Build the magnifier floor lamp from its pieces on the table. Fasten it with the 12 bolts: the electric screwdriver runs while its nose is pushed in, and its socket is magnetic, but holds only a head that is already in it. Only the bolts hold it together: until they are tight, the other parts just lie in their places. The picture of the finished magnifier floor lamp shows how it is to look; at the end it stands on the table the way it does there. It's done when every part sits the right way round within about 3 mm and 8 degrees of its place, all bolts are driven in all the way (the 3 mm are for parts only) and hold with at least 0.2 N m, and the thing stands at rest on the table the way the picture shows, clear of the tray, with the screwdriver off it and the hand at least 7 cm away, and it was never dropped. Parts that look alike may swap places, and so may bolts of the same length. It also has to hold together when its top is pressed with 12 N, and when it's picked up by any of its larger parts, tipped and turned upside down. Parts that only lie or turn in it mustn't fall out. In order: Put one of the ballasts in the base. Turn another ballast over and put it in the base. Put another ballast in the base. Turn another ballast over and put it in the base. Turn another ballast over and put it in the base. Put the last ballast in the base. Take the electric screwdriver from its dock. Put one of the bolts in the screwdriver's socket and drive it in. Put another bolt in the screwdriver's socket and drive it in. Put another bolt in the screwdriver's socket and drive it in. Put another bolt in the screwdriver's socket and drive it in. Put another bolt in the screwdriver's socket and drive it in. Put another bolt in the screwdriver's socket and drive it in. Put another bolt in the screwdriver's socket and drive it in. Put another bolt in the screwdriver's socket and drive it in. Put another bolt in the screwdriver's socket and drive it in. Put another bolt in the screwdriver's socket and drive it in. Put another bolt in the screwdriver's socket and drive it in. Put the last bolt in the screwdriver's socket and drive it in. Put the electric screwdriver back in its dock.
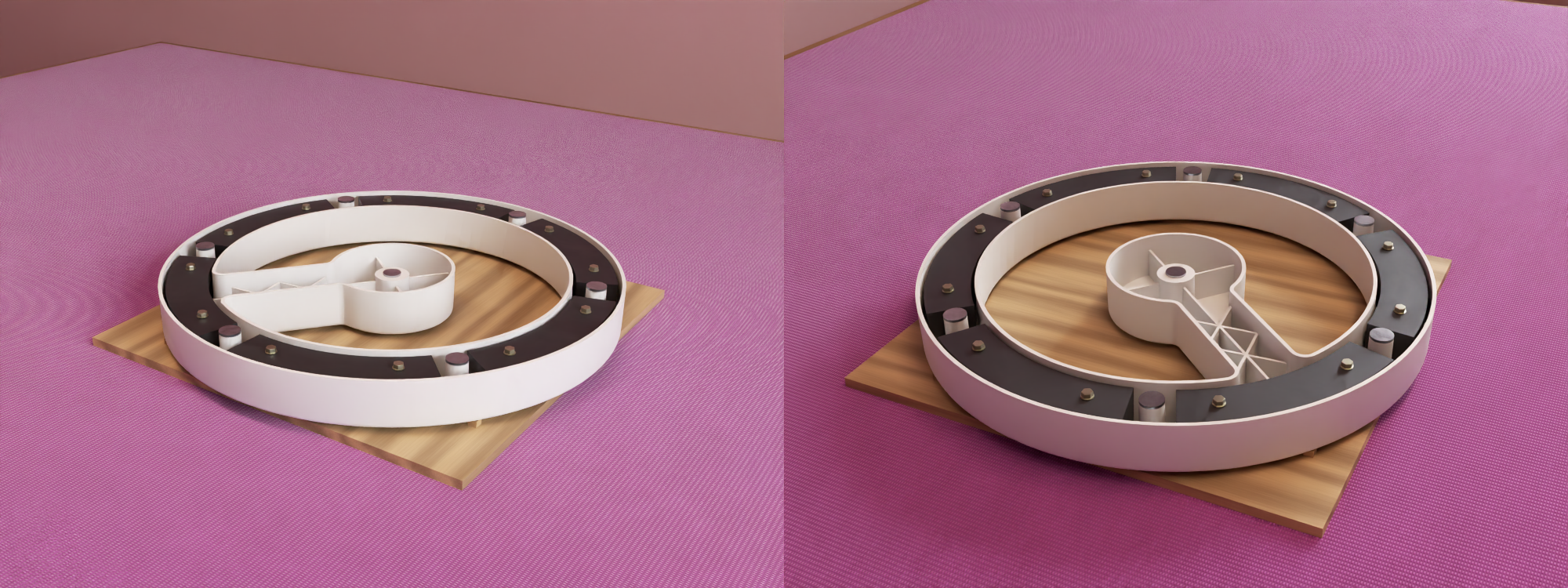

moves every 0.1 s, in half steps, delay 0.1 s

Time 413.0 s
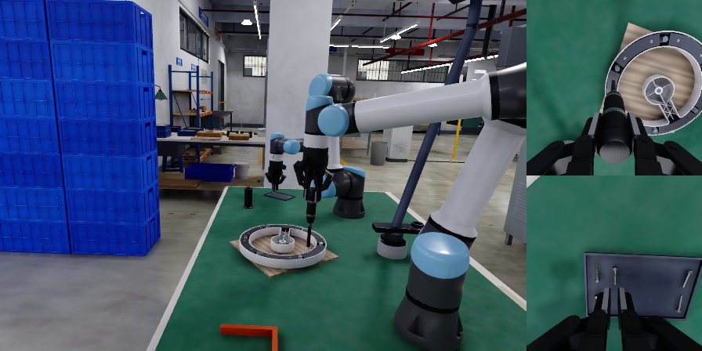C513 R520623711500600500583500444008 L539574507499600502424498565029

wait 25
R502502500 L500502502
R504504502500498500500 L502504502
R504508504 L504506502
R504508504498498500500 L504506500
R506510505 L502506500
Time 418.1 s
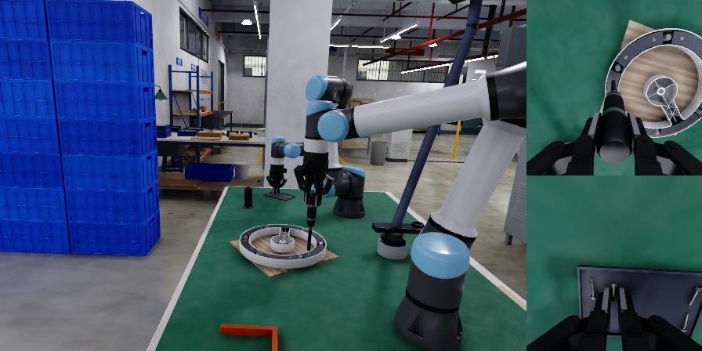C513 R521629713500600499583500445008 L540577507499600502424498565029

hold
hold
hold
R500496500 L500500500
R500488500 L500502500
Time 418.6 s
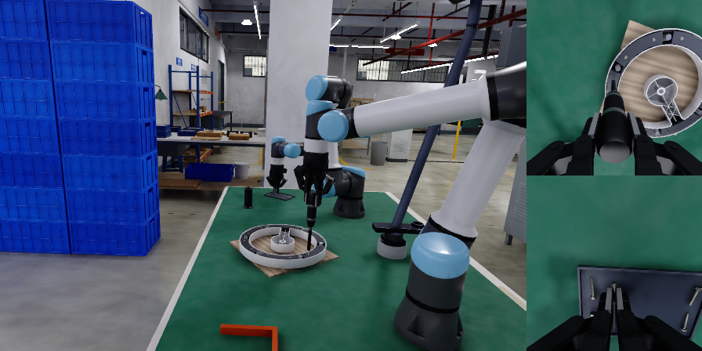C513 R522629713500600499583500445002 L540577507499600502424498565029

R500474498502502496500 L500504500
R503460492503506490500 L500508500
R506452478504512484500 L500508500
R512454459504518476500 L500508500
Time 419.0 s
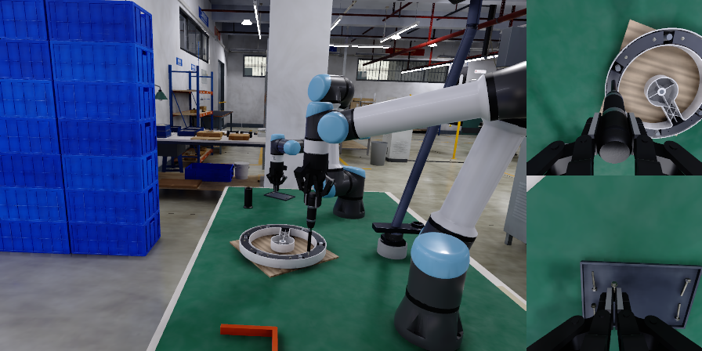C513 R522622712504600501581497442002 L540579507500600502424498565029

R518462437505520470500 L500506502
R524470418505520466500 L502504502
R525478404505522466500 L504502502
R526482400507522467500 L506502503
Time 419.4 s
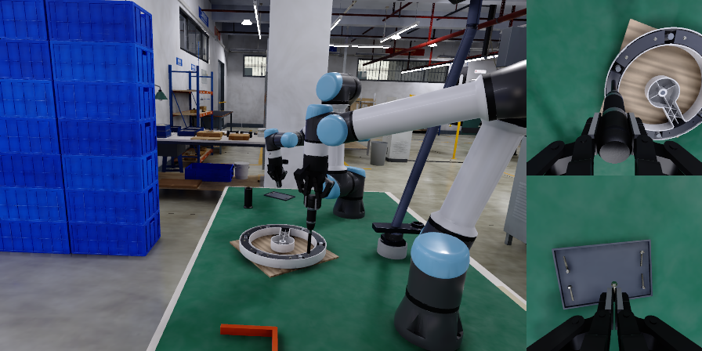C513 R526615697525597503570484430002 L540580508499600502424498565029

R528482398507522467500
R528482400505522466500
R528480400505524466500 L500504500
R528480398503524466500 L496506498
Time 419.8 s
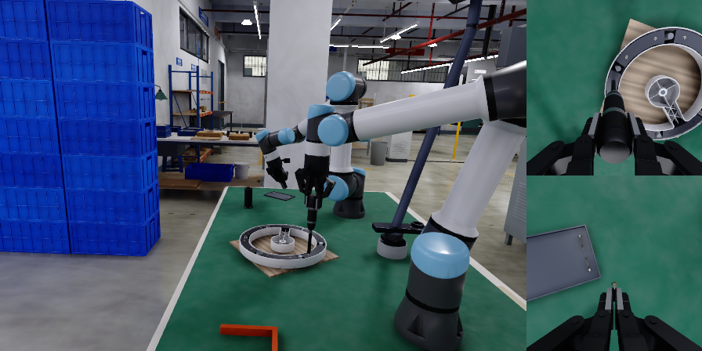C513 R532611675547588503553474419002 L540580508499600502424498565029

R526480400503524468500 L496508498
R526482398505524466500 L498510498
R526482398505524466500 L500510500
R528482396505524466500
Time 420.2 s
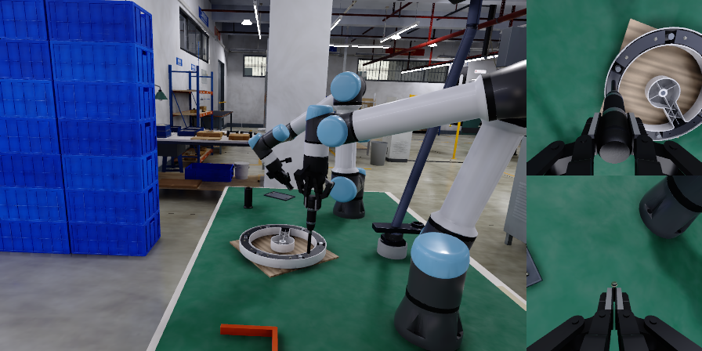C513 R537606654566575498532469410002 L540581508499600502424498565029

R528482398503524466500 L500508500
R526480398503524466500
R526480398505524466500
R526480398505526466500 L502508498
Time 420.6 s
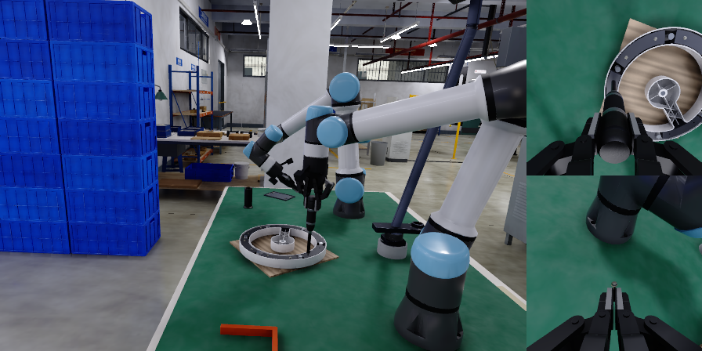C513 R543602632581558489509469405002 L540581508499600502424498565029

R526482398505526466500
R524482400505524468500
R524480398505524468500 L500510500
R524480398505526466500
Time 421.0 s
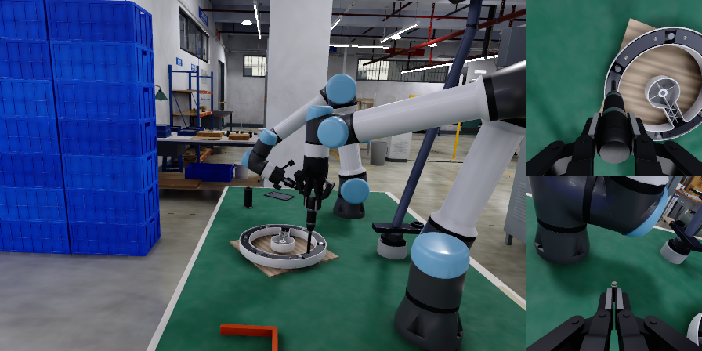C513 R549598610589539478487475404002 L540581508499600503424498565029

R524482398505526466500
R524480396505526466500
R524480398505526468500
R522480398507526469500
